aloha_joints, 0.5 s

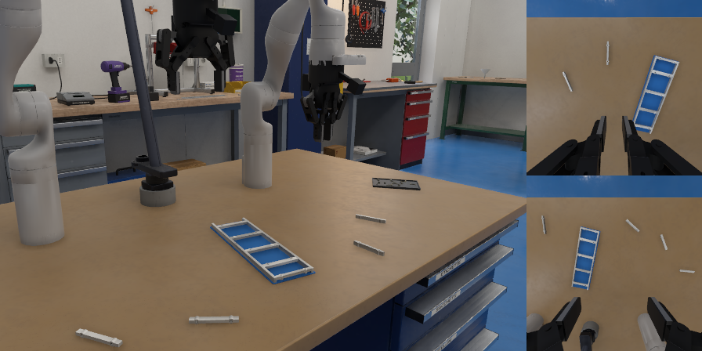R joints -2 19 -40 79 12 86 142, 437 -144 357, 0 0 -100, 0 -100 0, 85. L joints -2 26 -36 89 16 70 143, 471 159 253, 0 0 -100, 0 -100 0, 22. Camera 1093 -584 408, -71 65 -26, 67 74 1
[-0.033, 0.450, -0.632, 1.559, 0.276, 1.228, 2.495, 0.26, -0.033, 0.330, -0.704, 1.384, 0.212, 1.502, 2.483, 1.00]

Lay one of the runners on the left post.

[-0.017, 0.682, -0.561, 1.476, 0.387, 1.095, 2.520, 0.27, -0.033, 0.331, -0.704, 1.384, 0.212, 1.503, 2.483, 1.00]
